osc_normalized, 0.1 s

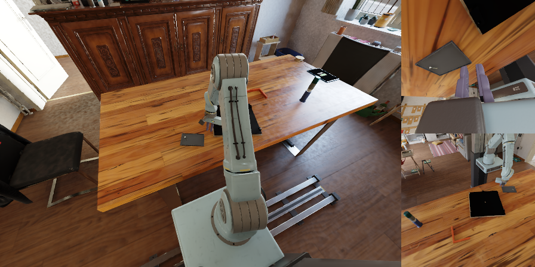R 529 -113 85, -20 19 -96, -69 -72 1, 14. Base. Camera 11 155 737, 59 -25 -77, -39 -92 0

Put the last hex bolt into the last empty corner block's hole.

[0.029, 0.060, -0.006, 0.042, 0.055, 0.098, 0.62, 0.000, 0.000, 0.000]
